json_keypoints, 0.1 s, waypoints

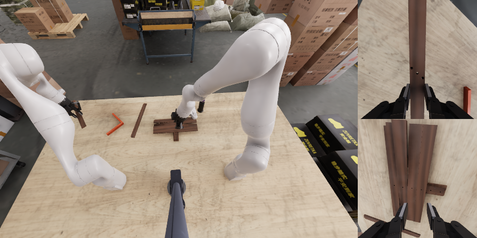R 355 -23 108, 12 26 -96, -99 -9 -14, 38. L 486 645 101, 0 -10 -99, 57 -82 9, 27. Camera -89 -5 814, 56 -4 -83, -7 -100 0
{"right": {"points": [341.3, -54.1, 223.5, 383.9, -20.7, 112.6, 326.8, -26.1, 104.2]}, "left": {"points": [485.2, 657.6, 220.4, 499.1, 626.1, 103.0, 472.4, 664.8, 99.0]}}

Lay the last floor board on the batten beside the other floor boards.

{"right": {"points": [345.0, -73.3, 228.6, 385.7, -23.8, 123.1, 329.0, -31.7, 113.5]}, "left": {"points": [480.2, 630.4, 235.5, 491.1, 603.7, 117.4, 469.3, 635.1, 114.5]}}
